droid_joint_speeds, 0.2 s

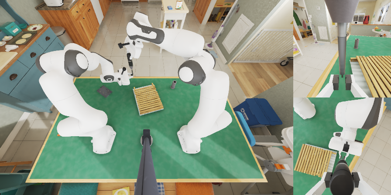R joints 21 33 22 71 16 75 -84, 592 138 1142, -24 40 -89, 86 50 -1, 36. L joints -15 28 20 130 100 68 22, 588 150 917, 26 -96 -13, -96 -26 0, 12. Head 0 60. Camera -93 0 1656, 50 0 -87, 0 -100 0

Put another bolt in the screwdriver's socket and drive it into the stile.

[0.00, 0.00, 0.00, -0.04, 0.00, 0.03, 0.02, 0.67, 0.00, 0.00, 0.00, 0.00, 0.00, 0.00, 0.00, 0.85, 0.00, 0.00]
